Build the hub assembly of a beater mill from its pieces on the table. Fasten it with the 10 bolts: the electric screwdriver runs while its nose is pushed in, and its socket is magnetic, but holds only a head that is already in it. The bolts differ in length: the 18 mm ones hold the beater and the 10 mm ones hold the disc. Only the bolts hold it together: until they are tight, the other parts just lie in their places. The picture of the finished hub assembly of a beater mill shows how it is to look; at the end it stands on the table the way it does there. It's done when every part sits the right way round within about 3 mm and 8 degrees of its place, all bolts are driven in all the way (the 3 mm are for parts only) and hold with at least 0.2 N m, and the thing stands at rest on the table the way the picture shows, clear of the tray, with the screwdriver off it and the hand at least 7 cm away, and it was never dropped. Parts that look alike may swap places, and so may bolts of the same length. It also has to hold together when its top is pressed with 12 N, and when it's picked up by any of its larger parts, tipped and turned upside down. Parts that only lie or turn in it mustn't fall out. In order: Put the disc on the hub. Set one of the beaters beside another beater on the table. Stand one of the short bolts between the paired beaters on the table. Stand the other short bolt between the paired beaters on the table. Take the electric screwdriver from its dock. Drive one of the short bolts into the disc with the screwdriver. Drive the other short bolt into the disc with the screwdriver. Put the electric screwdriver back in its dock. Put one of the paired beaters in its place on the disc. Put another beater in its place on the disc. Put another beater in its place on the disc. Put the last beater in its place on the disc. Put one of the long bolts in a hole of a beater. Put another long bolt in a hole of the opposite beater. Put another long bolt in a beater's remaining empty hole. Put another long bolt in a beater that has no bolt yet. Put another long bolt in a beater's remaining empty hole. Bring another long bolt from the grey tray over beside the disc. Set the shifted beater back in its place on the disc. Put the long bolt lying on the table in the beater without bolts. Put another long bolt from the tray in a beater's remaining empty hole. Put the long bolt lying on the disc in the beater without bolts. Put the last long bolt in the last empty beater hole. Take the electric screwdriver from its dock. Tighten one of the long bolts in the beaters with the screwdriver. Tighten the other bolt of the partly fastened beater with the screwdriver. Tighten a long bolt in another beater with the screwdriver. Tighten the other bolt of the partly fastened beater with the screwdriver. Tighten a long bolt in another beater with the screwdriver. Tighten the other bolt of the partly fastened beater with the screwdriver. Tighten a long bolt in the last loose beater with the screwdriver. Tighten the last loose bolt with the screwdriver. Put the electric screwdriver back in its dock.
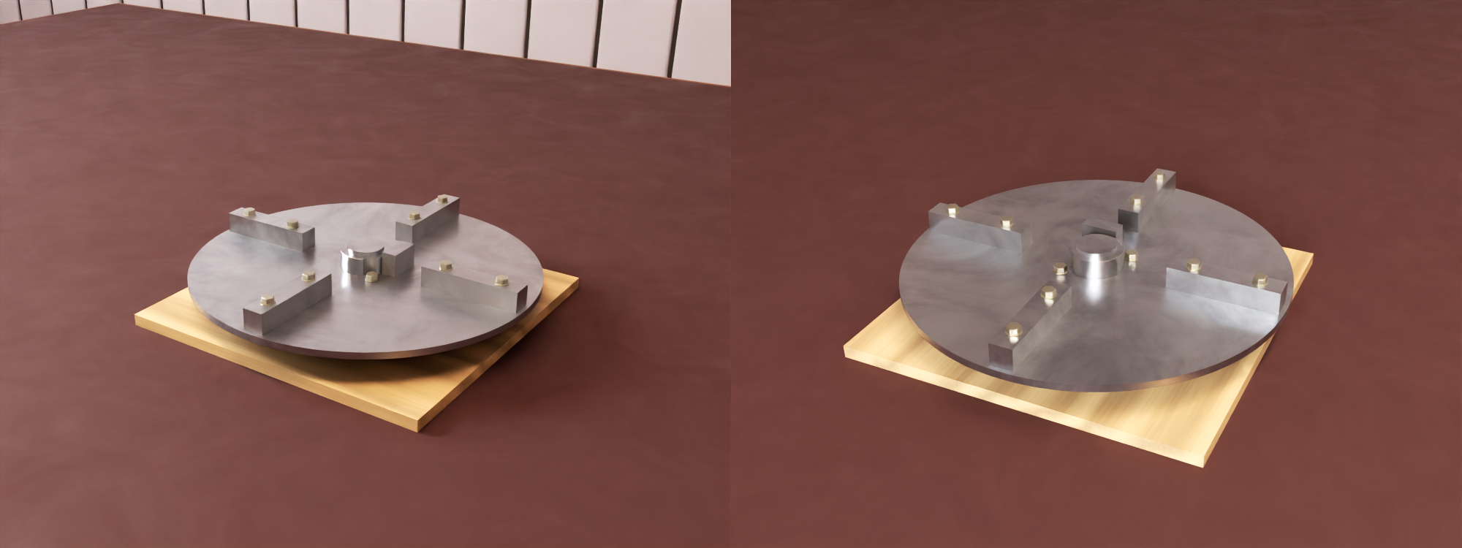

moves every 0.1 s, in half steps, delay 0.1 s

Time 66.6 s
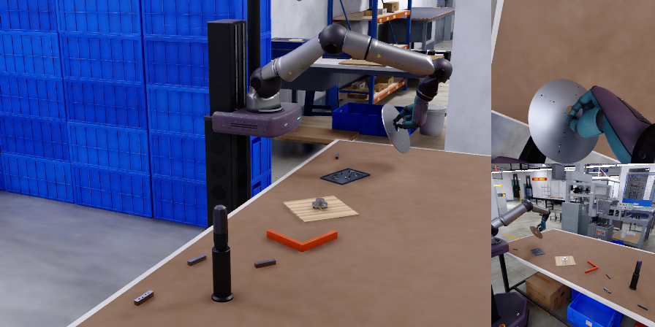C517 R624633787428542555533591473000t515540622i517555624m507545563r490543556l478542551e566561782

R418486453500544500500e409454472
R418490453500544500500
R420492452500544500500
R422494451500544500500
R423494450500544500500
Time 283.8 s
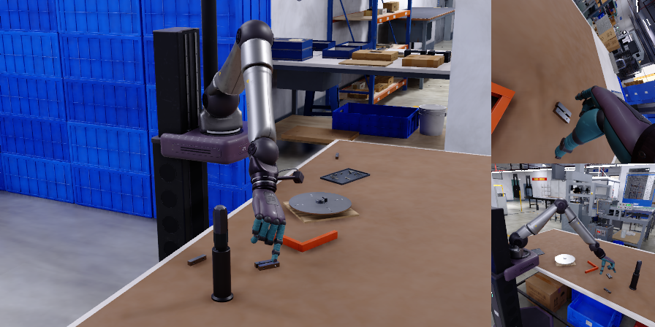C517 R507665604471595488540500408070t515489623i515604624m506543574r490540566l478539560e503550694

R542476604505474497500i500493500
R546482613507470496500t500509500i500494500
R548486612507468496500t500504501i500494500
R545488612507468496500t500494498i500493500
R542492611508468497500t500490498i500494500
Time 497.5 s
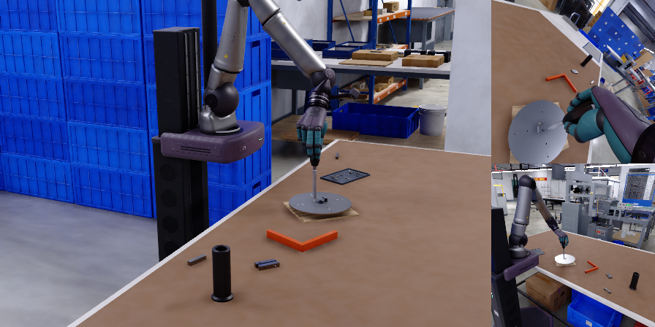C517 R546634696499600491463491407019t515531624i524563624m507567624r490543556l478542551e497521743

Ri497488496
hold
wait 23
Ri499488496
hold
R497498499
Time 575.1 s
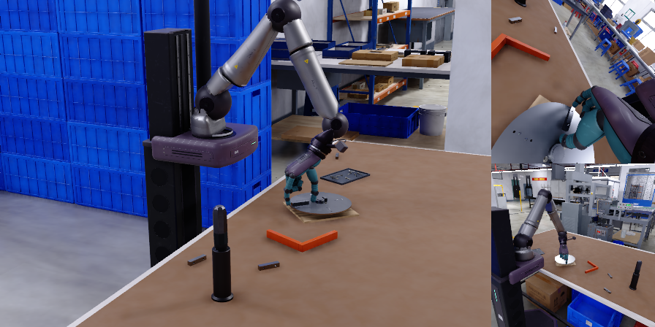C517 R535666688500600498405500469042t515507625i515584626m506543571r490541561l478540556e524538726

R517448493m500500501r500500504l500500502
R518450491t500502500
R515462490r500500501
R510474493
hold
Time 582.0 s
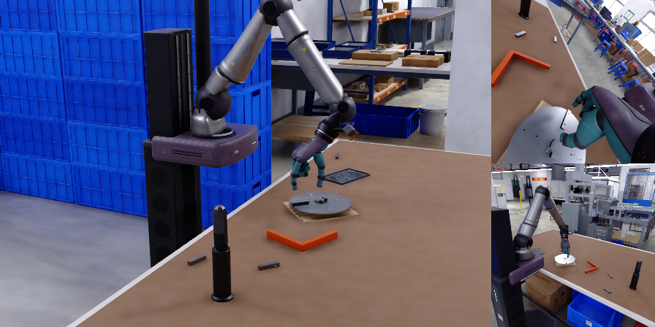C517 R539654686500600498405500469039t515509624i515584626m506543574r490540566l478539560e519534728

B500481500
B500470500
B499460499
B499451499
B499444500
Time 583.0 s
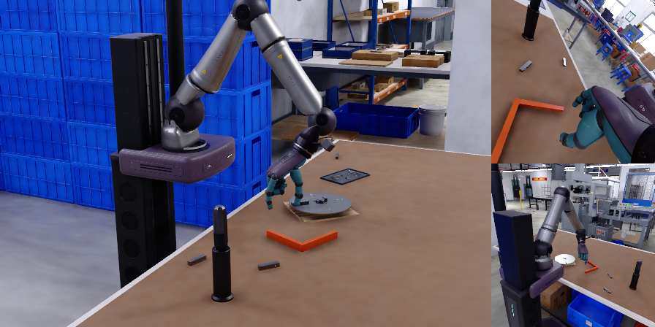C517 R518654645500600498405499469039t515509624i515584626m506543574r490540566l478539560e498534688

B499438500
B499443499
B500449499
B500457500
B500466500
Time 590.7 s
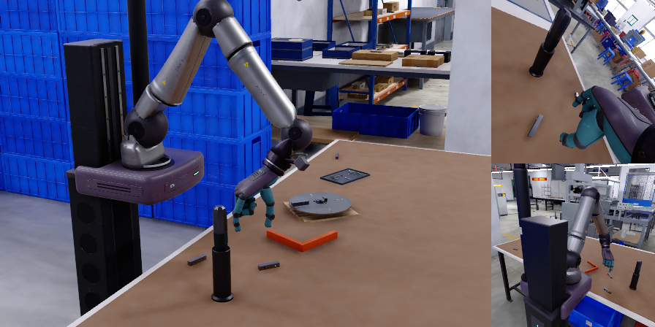C517 R500651605498600504405500468039t515509624i515584626m506543574r490540566l478539560e477533648

R529496468535496513500t500499500i500501500
R531506467535496513500
R531514467535496513500
R530520470535496513500
R530524470535494513500
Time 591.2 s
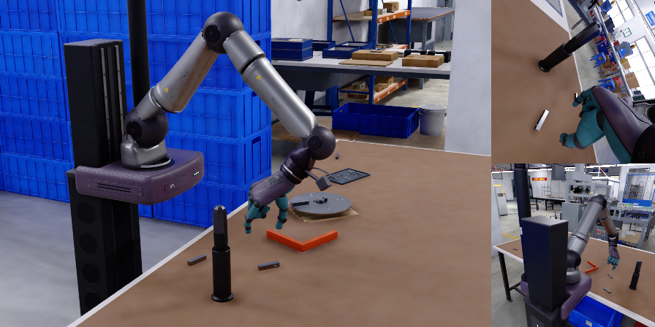C517 R507651599488595530406499465040t515509624i515585626m506543574r490540566l478539560e483542637

R532530469535494513500
R530536470535496513500
R526538471532496512500
R522538476528496510500
R517534482522496507500
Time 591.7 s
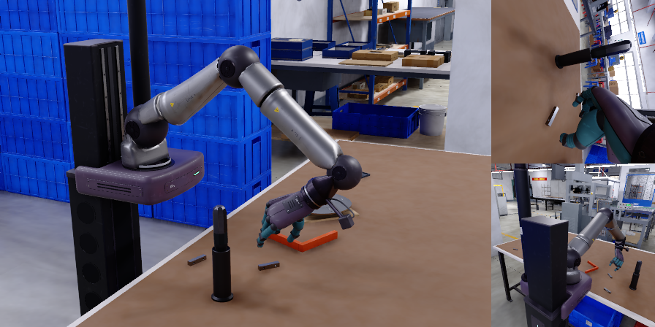C517 R513658593477582553408499461040t515509624i515585626m506543574r490540566l478539560e492560624

R511532488515498504500
R506528491509500503500
R504524495
R502516499
R500510500
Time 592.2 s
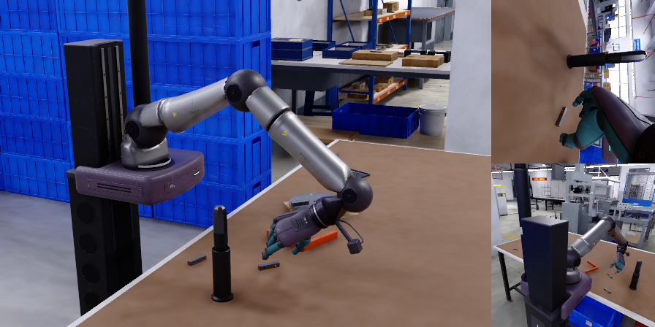C517 R516664591474575560408500460040t515509624i515585626m506543574r490540566l478539560e496573618

hold
hold
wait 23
R497500502
R492502506503500501500
R485508510507500503500
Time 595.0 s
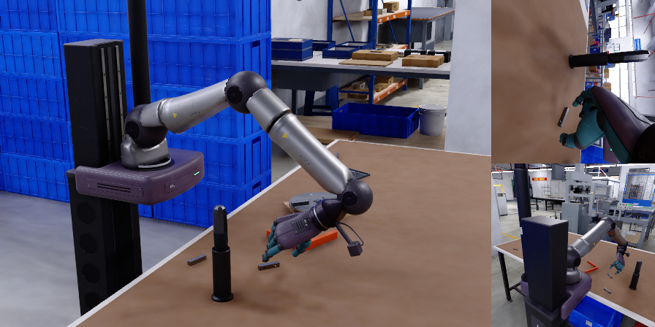C517 R516665591474576560408500460040t515509624i515585626m506543574r490540566l478539560e496574618

R476514518511500505500
R471522525513500505500e495510489
R472526523512500504500
R477526516509500503500
R484522508
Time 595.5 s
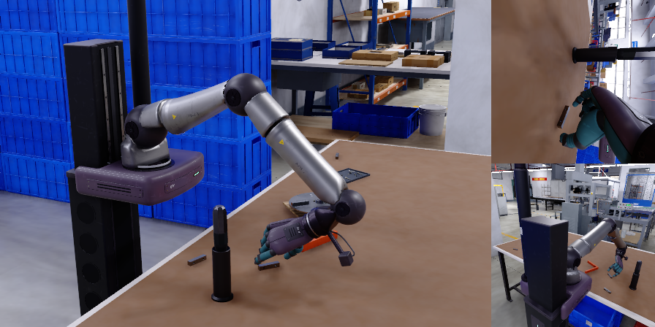C517 R511669596472570566408500460040t515509624i515585626m506543574r490540566l478539560e496575617

R491518504
R495514503
R498508501
hold
hold
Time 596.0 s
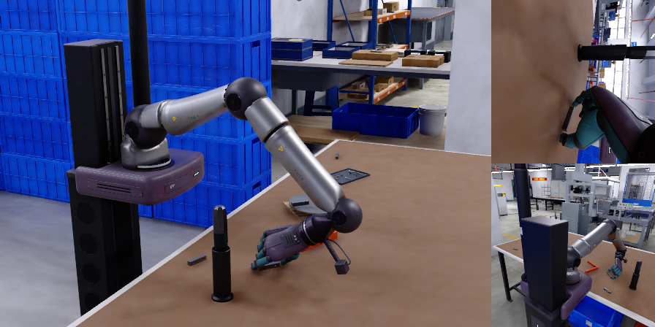C517 R509673596471568567408500460040t515509624i515585626m506543574r490540566l478539560e496578616

Rt500501500i500499500
Rt500503500i500497500
Rt501508500i501493500m500500498r500500498l501500498
Rt500513499i501487499m500500497r500500497l501500497
Rt500515498i501485498m500500497r500500497
Rt501511499i501489499m500500497r500500497l501500497
Rt501512498i501488498m500500497r500500497
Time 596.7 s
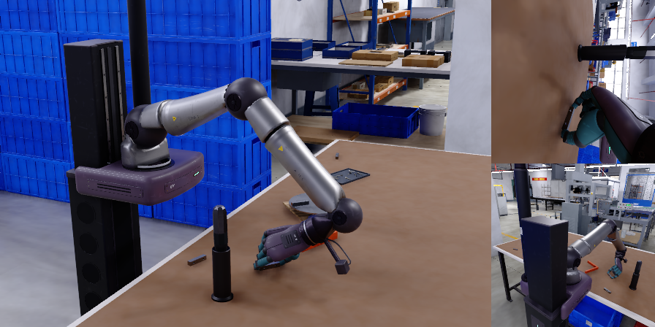C517 R509673596471568567408500460030t515516624i515578625m506543571r490540563l479539557e496578616

Rt501515498i501485498m500500497r500500497l500500498
Rm500500497r500500497l500500498
R498498501m500500497l500500498
R498494501m500500497r500501497l500501498
R498488501m500500497l500501498
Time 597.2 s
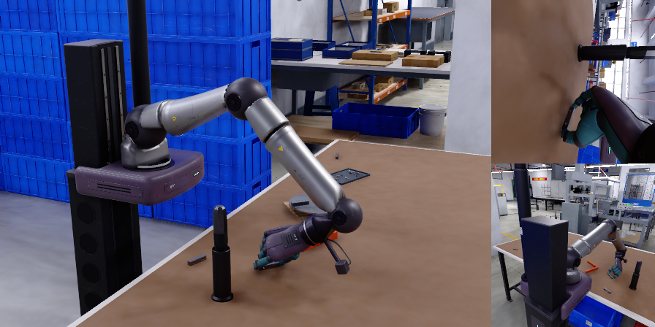C517 R509673596471568567408500460029t515516624i515577625m506544567r490540559l479539554e496578616

R497482499
R497476499m500501498r499501499l500501499
R497472499
R497472499r500501499l500501499
R497476499r500501499
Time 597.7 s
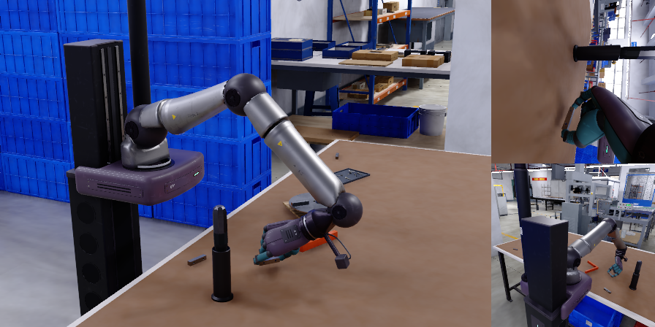C517 R509669596471569567408500460030t515516624i515577625m506544563r490541557l478541551e495575616

R497484499t500515498
Rr500501499
R500496500
hold
hold
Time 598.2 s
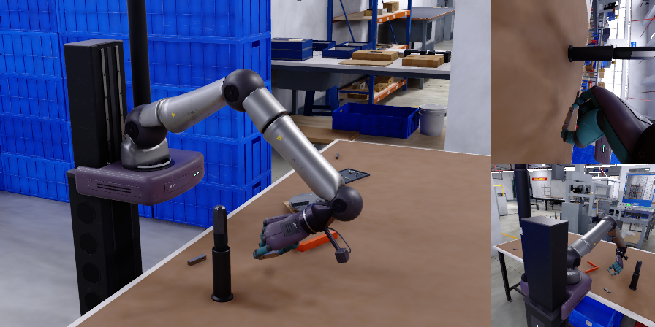C517 R509666596471568567408500460030t515516624i515577625m506545563r490543556l478542551e495573617

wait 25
Ri502485498
hold
hold
hold
hold
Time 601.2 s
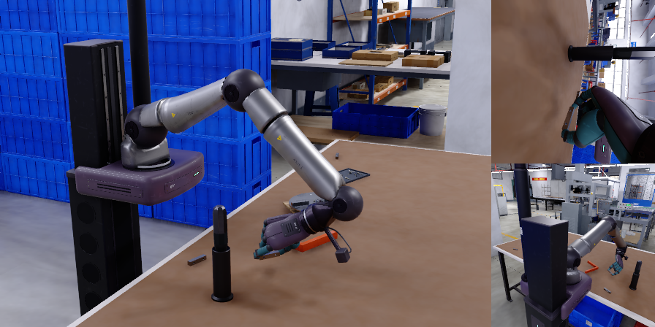C517 R509666596471568567408500460030t515516624i515577625m506545563r490543556l478542551e495573617

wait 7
R499496503
R502490506501498497500t501515498
R504484514503496493500
R509478520506492484500
R511476527509490474500
R513478530511488466500
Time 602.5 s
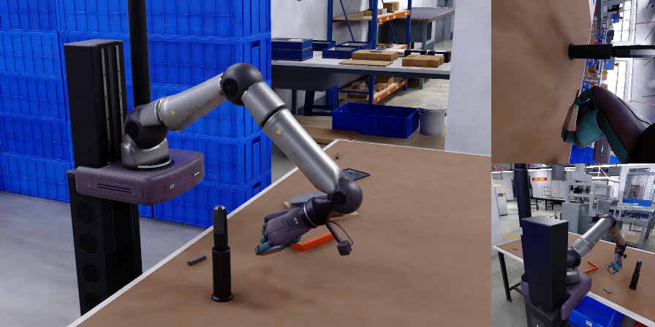C517 R511663599473569568410506458030t515516624i515577625m506545563r490543556l478542551e494570618

R514484532512486463500
R515488533512486463500e462448501
R516490535513486462500
R516490535512486461500
R517490537511486459500
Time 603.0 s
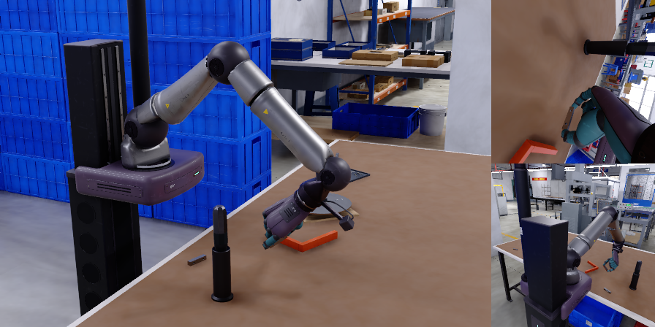C517 R515661606485568572420535451030t515516624i515578625m506545563r490543556l478542551e486557619

R517490539509486460500
R517492539508488458500t502515498
R516492538508488458500
R516492538508488458500
R515494540507488459500t501515498
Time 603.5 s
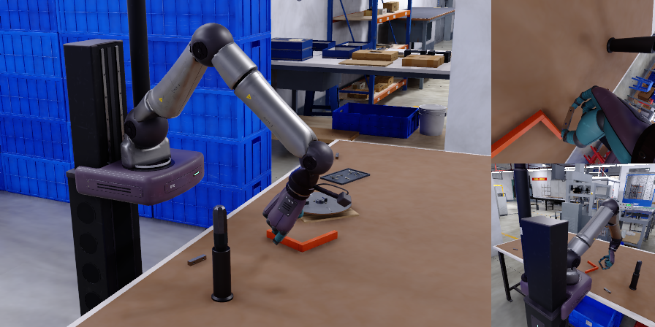C517 R519659615498565576441560447030t516516624i515578625m506545563r490543556l478542551e477547620

R516496542504490459500
R517494544504490459500
R520494544501490458500
R521494546500492457500
R523494549499492455500
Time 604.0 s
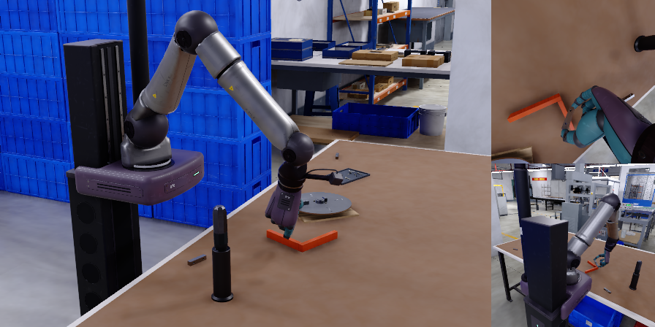C517 R525658624512561578468577445030t516516624i515578626m506545563r490543556l478542551e468540621

R523494549497492456500e462482494
R522494550494494458500
R523496552491494458500
R524498556489496459500
R526500560487498458500
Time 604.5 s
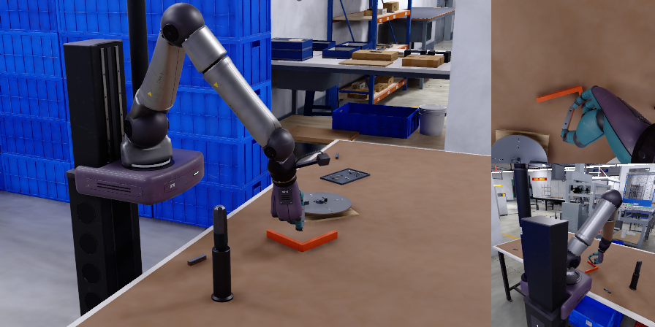C517 R531657636527558577497580440030t516516624i515578626m506545563r490543556l478542551e461536621

R527498561482498459500t500515498
R527498561479498461500
R527498561477500465500
R527500561473500467500
R527500561470502470500t501515498
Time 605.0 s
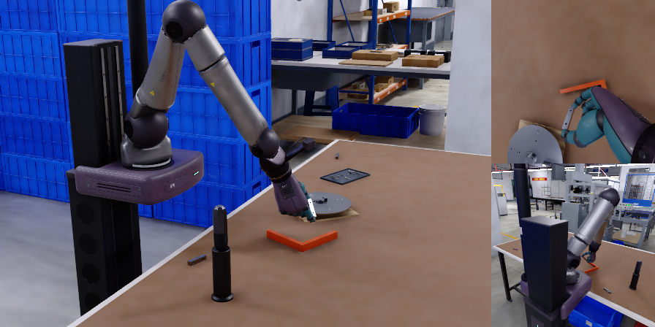C517 R538657649543559569520568429030t515516624i515578626m506545563r490543556l478542551e461534625

R527500561469502472500
R527502561466502475500
R529502560463504477500
R527504559461504481500e560508640
R526506557460504484500t502515498
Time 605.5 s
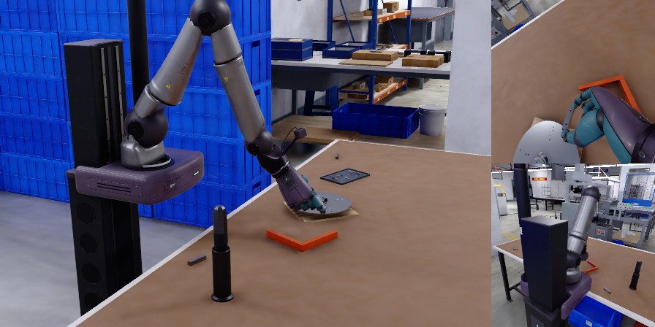C517 R545658662556564552531542415030t515516624i515578626m506545563r490543556l478542551e475532646

R522508555461504485500
R520510552459504486500
R517512547462502490500
R516512542466502492500
R513514534474502493500
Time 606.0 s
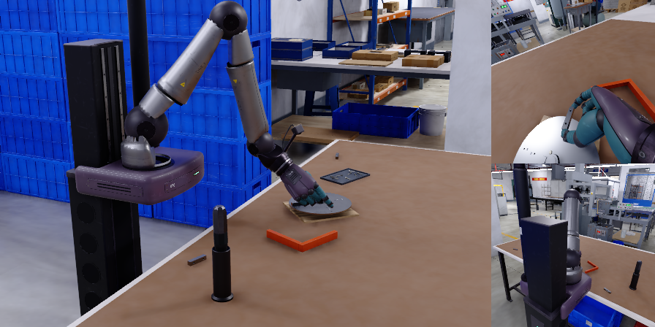C517 R551661673563571531532512406030t516516625i515578626m506545563r490543556l478542551e485537673

R511516527482502495500
R505518518489502498500
R505514511
R502510506
hold
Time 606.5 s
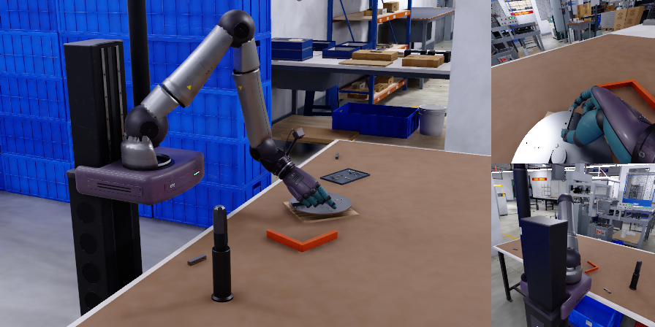C517 R553664678565572522531500405030t516516625i515578626m506545563r490543556l478542551e490544683

hold
hold
hold
hold
hold
hold
hold
hold
hold
hold
hold
Rt501515498
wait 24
R497498499499500498500
R496502498
R493506497
R493510497501500497500
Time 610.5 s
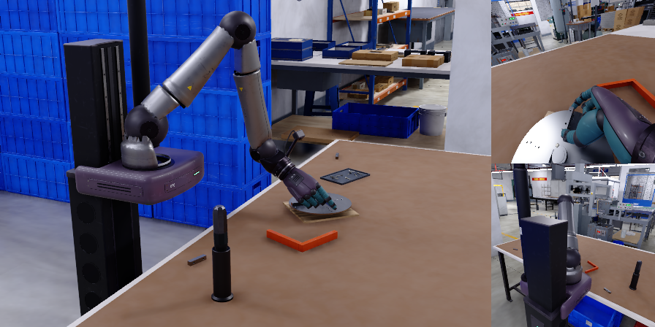C517 R553665678566572521531500405030t515516625i515578626m506545563r490543556l478542551e491545683

R493510497
R496510498
R496506498
R499504498
Rt499515498
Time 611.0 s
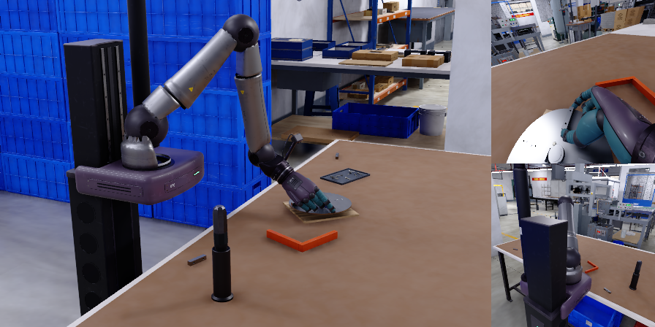C517 R552667677567571522531500405030t516516625i515577626m506545563r490543556l478542551e493547683

hold
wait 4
Rt497515497
hold
hold
R497502499
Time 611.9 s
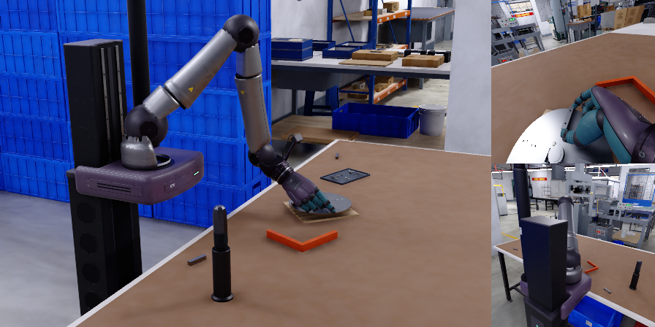C517 R552667677567571522531500405030t517516624i515577626m506545563r490543556l478542551e493547683

hold
hold
hold
hold
Rt497515498
hold
hold
Rt496515498
hold
hold
hold
hold
hold
hold
hold
hold
Rt495515497
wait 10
Rt495515498
hold
R497498499
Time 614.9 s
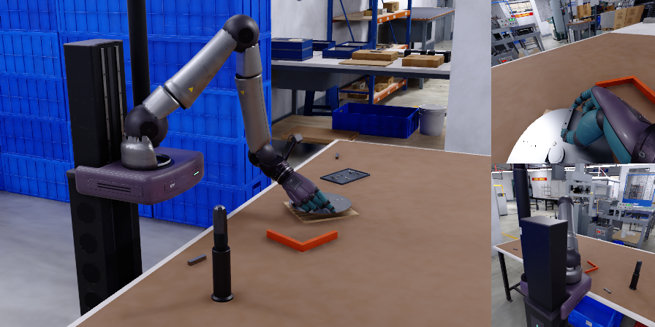C517 R552667677567571522531500405030t516516624i515577626m506545563r490543556l478542551e493547683

R497496499
R496496501
hold
R496502501
R497504499
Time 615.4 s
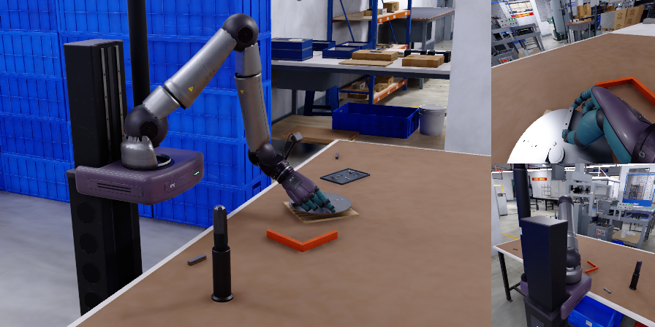C517 R552667677567571522531500405030t514516624i515577626m506545563r490543556l478542551e493546683

R497506499t499515498
hold
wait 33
R500500500
R500498500
R500496500
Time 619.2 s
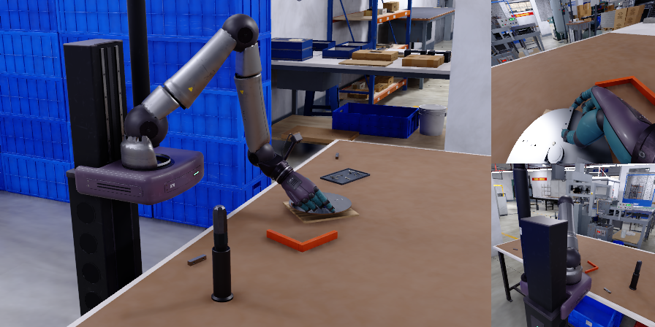C517 R552667677567571522531500405030t515516624i515577626m506545563r490543556l478542551e493546683

R501498502
Rt499515498
R500502500t500515498
hold
R502504499t501515498
hold
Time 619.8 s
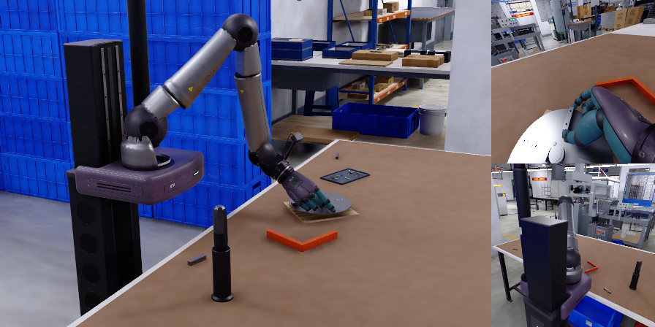C517 R552667677566571522531500405030t514516624i515577626m506545563r490543556l478542551e493546683

R500504500
R498502501
hold
hold
R497502499
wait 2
